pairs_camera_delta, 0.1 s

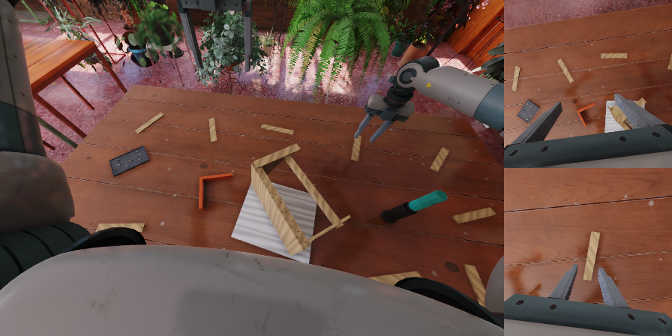R 467 -130 694, 0 54 84, 92 33 -21, 50. L -81 -290 466, 0 53 85, 99 13 -8, 128. Base. Camera 611, 0 -53 -85

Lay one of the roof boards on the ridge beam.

R: position x=+13 y=+7 z=+38 rotation rx=+0.9 ry=+0.5 rz=+0.9 | L: position x=+0 y=+0 z=+0 | base forward=+0 left=+0 turn_left=+0.0
